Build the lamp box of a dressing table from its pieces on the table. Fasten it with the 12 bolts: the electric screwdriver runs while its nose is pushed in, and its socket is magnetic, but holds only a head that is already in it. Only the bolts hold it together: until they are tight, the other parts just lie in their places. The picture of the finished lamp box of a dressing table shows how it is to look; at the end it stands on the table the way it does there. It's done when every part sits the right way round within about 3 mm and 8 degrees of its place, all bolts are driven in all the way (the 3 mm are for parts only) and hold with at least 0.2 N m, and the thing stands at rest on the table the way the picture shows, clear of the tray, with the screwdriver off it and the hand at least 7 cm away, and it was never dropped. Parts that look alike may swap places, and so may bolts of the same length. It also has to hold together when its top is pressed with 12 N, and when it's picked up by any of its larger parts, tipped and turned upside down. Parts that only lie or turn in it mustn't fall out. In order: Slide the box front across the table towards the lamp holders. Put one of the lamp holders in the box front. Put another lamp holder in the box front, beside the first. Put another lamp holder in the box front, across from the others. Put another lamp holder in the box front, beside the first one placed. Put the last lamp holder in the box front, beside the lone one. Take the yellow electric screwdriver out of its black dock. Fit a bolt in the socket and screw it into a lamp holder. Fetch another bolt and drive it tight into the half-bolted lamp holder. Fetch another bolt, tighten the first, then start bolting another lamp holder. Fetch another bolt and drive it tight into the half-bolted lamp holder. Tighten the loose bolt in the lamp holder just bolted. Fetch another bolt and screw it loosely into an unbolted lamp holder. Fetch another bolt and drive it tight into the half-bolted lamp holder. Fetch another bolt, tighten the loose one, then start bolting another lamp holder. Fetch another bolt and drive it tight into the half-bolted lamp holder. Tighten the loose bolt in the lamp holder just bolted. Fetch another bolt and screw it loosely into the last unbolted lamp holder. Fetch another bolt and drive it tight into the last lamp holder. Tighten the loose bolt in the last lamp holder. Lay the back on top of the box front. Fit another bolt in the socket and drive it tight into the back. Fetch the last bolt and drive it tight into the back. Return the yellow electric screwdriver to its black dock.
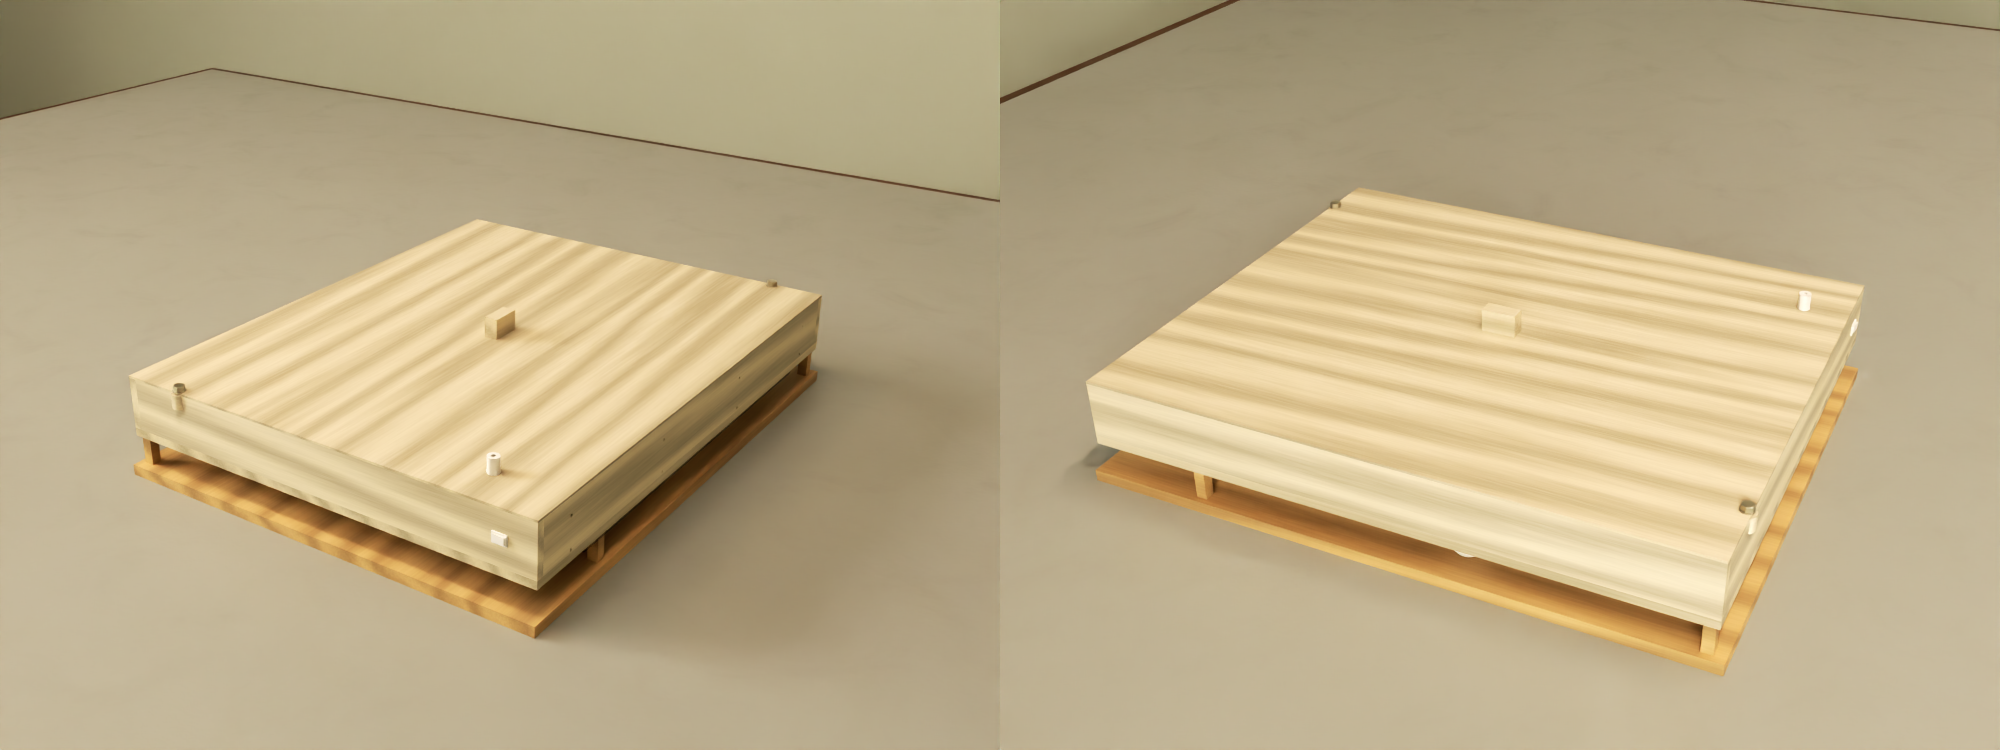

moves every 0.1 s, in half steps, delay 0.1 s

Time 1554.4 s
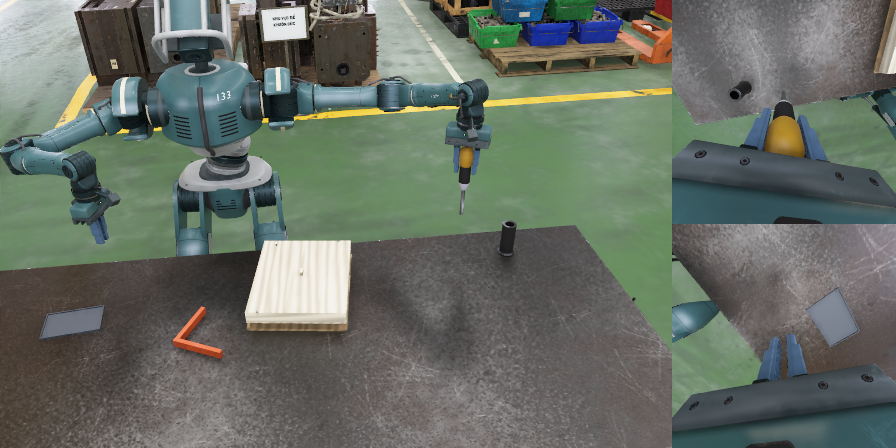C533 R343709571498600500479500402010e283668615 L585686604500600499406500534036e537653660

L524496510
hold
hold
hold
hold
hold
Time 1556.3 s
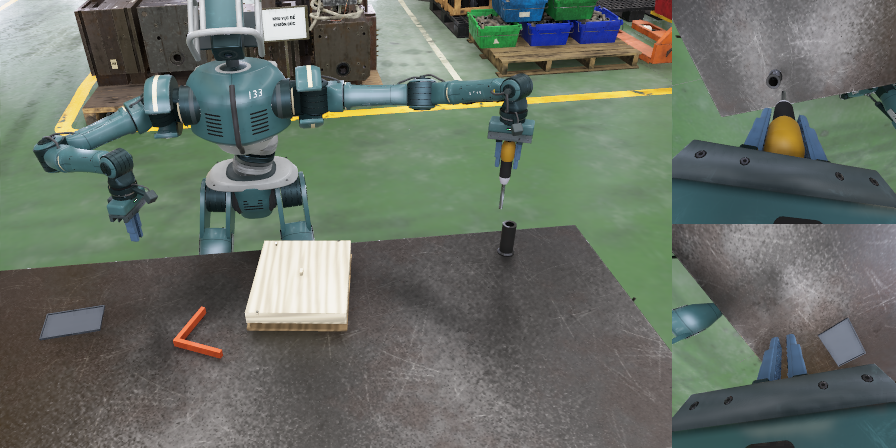C533 R367709573498600500480500402010e305668616 L613686609500600499406500534036e559652659

B500518500
B500510500
hold
hold
hold
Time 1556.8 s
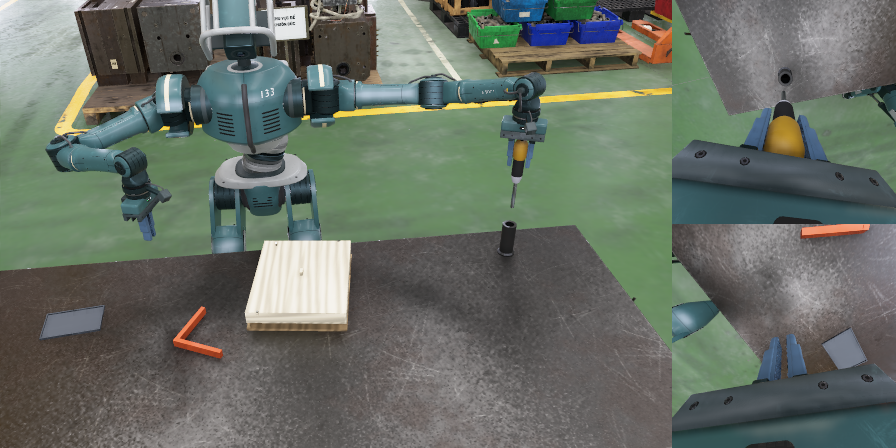C533 R373709573498600500480500402010e313668616 L620686609500600499406500534036e567652660

hold
hold
hold
hold
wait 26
L498504495
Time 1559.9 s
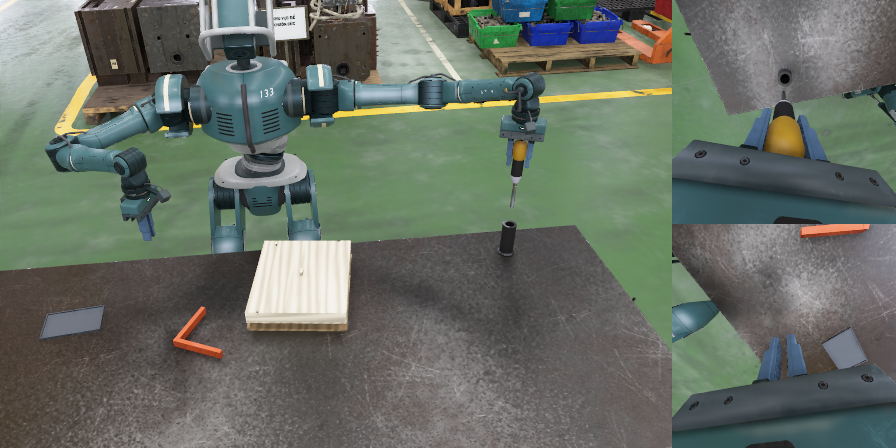C533 R373709573498600500480500402010e313668616 L620686609500600499406501534036e567652660

L496510487
L491520478
L490526472
L491530478
L495530488
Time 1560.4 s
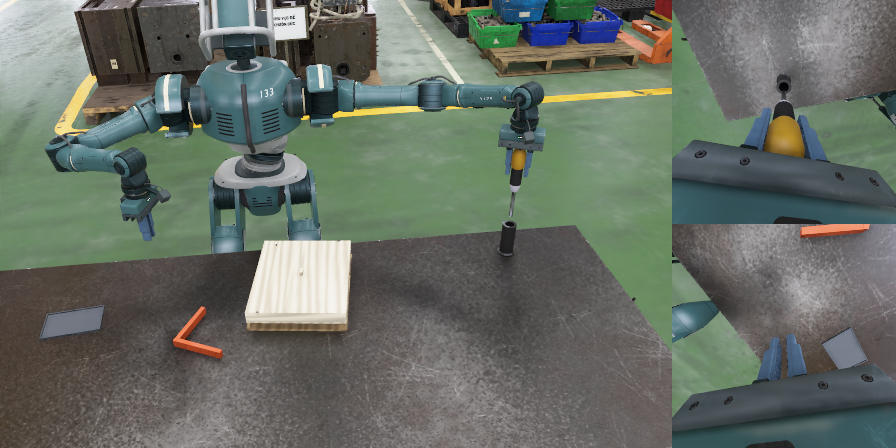C533 R373709573498600500480500402010e313668616 L618691604500600499406501534036e567653658

L499532497
L503536499
L502546501
L499554502
L496552503
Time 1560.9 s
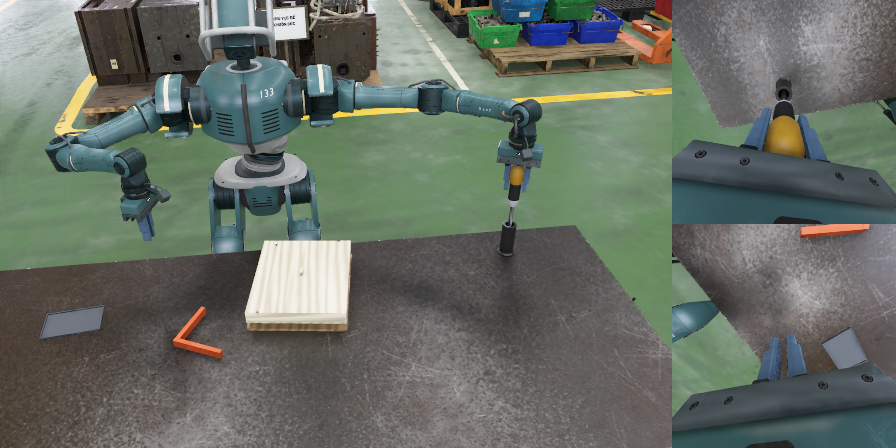C533 R373709573498600500480500402010e313668616 L618702603500600499406500534036e567656659

L495546504
L498536504
L502526501
L503518499
L501510498
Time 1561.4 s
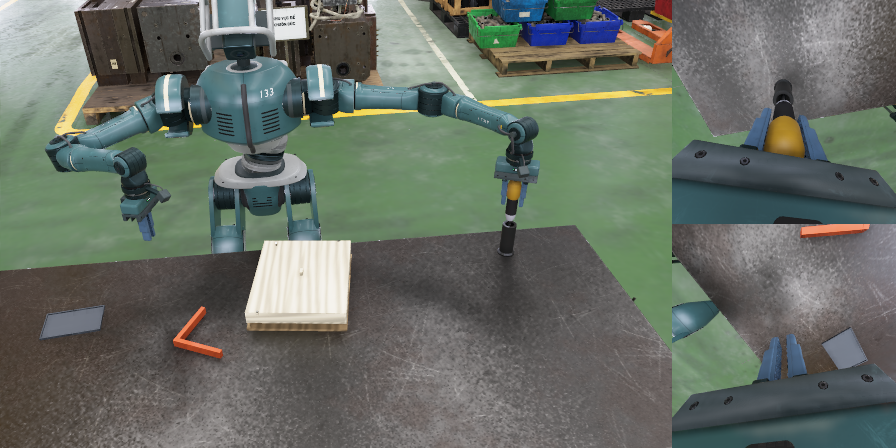C533 R373709573498600500480500402010e313668616 L618714604500600499406500534036e567658661

L500504500
hold
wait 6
L500500500
L500504500
L500508500
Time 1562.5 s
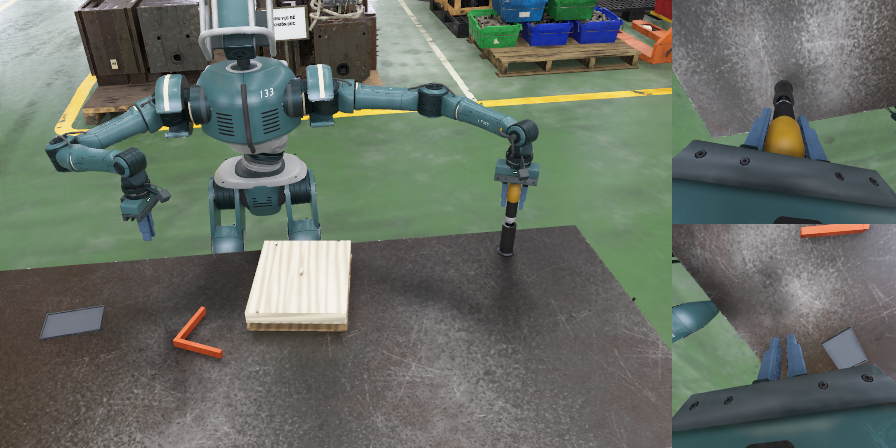C533 R373709573498600500480500402010e313668616 L618715604500600499406501534036e567658660

L500510500
L500510500
L500508500
L501508503
L501510503
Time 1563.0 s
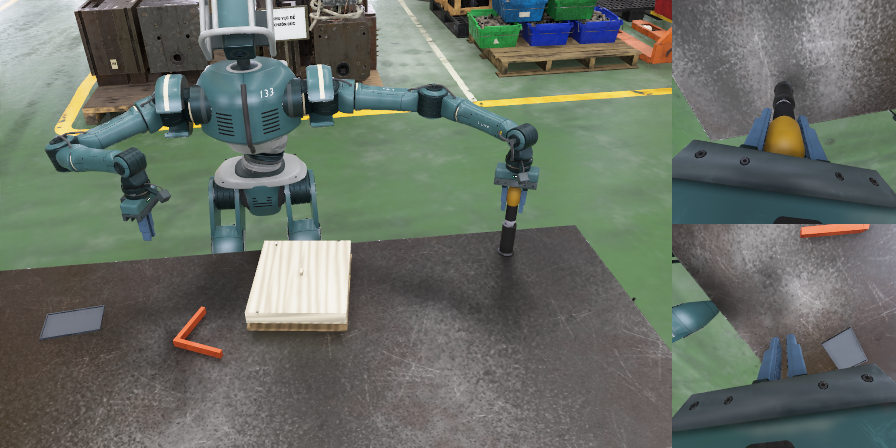C533 R373709573498600500480500402010e313668616 L618718603500600499406501534036e567659660

L501510503
L500498500500500500500
L501498503
hold
L501498503503500499500
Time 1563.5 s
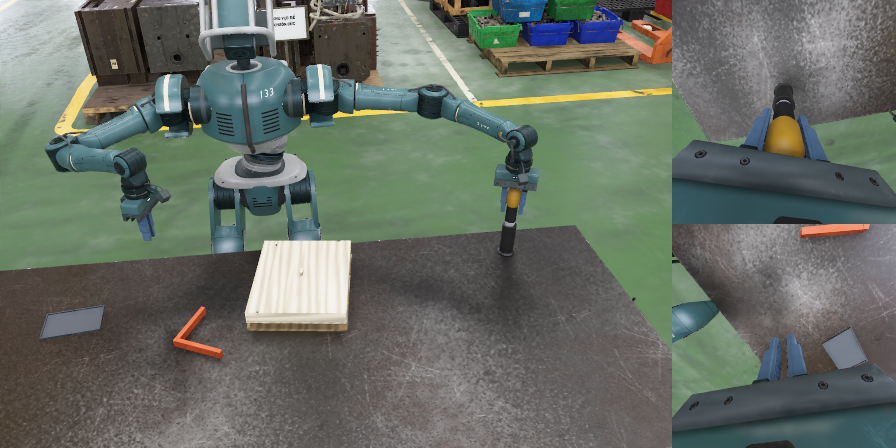C533 R373709573498600500480500402010e313668616 L618719603500600498406501534036e567659660

hold
hold
hold
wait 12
L501500503501500498530
L502500505
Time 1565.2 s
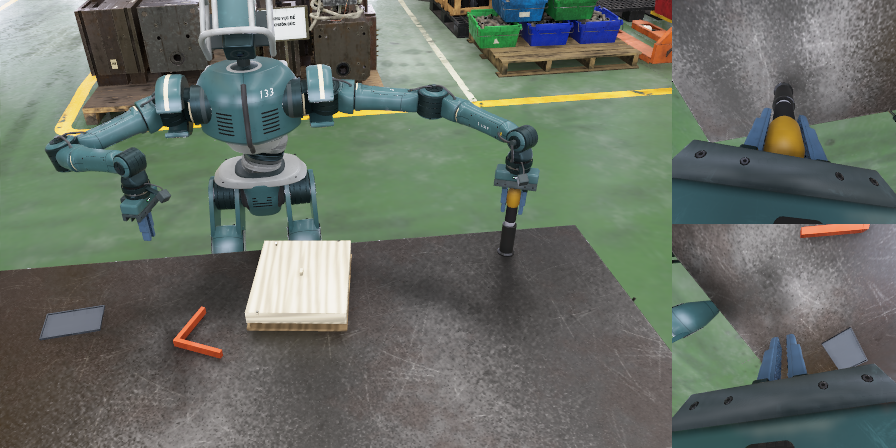C533 R373709573498600500480500402010e313668616 L618719603500600498406501534036e567659660

hold
L500500500502500501500
hold
hold
hold
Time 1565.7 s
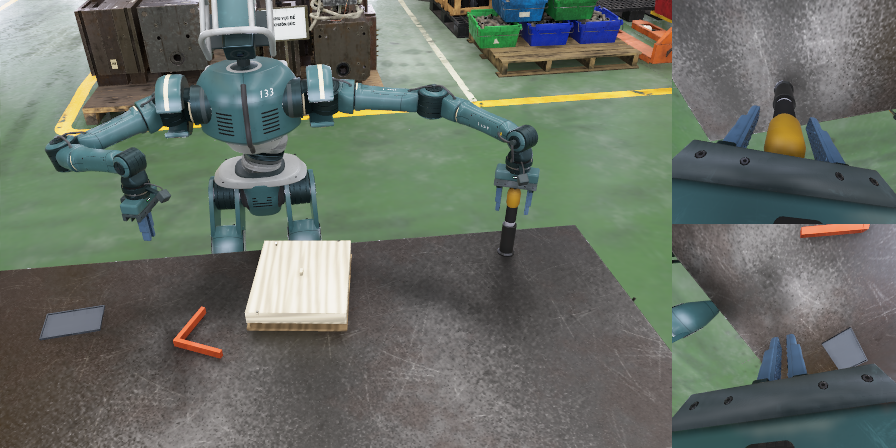C533 R373709573498600500480500402010e313668616 L618719604500600499406500534066e567659660

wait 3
L498498499
L498482499
L500462500
L499440502
L502422501
